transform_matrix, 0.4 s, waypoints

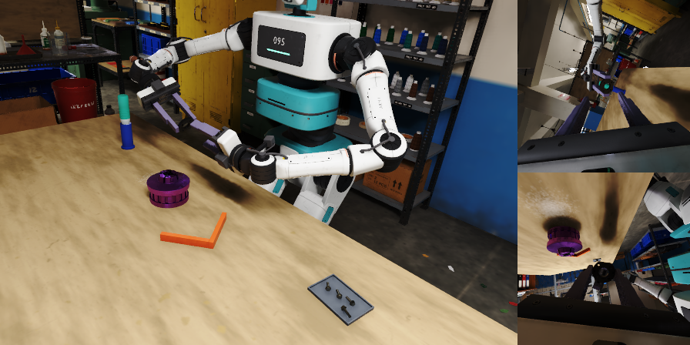R 433 -95 934, -7 90 -42, -95 7 31, 52. L 445 19 936, -1 -100 0, -50 0 -86, 68. Base. Camera 1010 854 1337, -61 -64 -46, -74 67 6
right matrix: -0.310 -0.948 -0.071 0.433 -0.423 0.070 0.903 -0.095 -0.851 0.310 -0.423 0.934; gripper: 0.052
left matrix: -0.863 -0.505 -0.008 0.445 0.009 0.001 -1.000 0.019 0.505 -0.863 0.004 0.936; gripper: 0.068
base: 0.000 0.000 0.000

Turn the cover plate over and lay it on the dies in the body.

right matrix: -0.440 -0.898 -0.029 0.439 -0.156 0.044 0.987 -0.058 -0.885 0.438 -0.159 0.933; gripper: 0.043
left matrix: -0.863 -0.505 -0.007 0.445 0.008 0.001 -1.000 0.019 0.505 -0.863 0.004 0.936
